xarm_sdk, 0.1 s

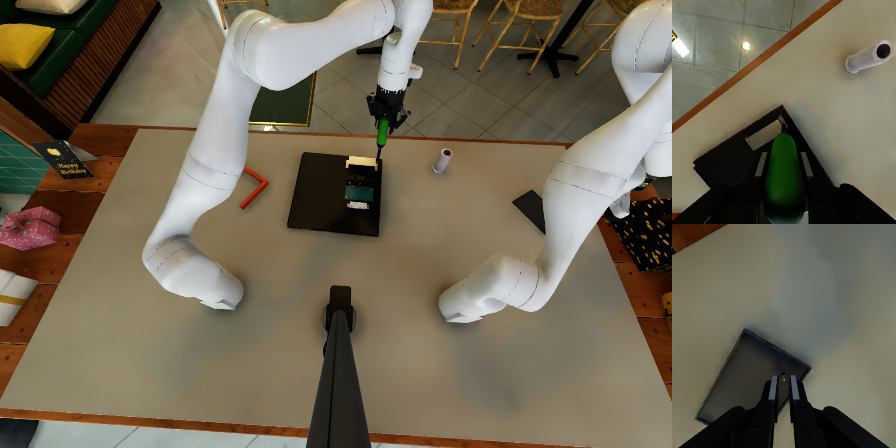R 333 -664 50, 0 0 -100, -91 42 0, 11. L 537 -108 211, 3 -3 -100, -59 -81 1, 32. Camera -98 3 805, 45 2 -89, 5 -100 0
right.set_servo_cartesian([332.8, -664.2, 49.7, 179.9, 0.0, -114.8])
right.set_gripper_position(108)
left.set_servo_cartesian([536.6, -108.0, 211.4, 179.6, -2.2, -35.8])
left.set_gripper_position(314)

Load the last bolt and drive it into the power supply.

right.set_servo_cartesian([332.8, -664.2, 49.3, 179.9, 0.0, -114.8])
left.set_servo_cartesian([537.1, -108.0, 211.9, 179.6, -2.2, -35.8])
left.set_gripper_position(216)
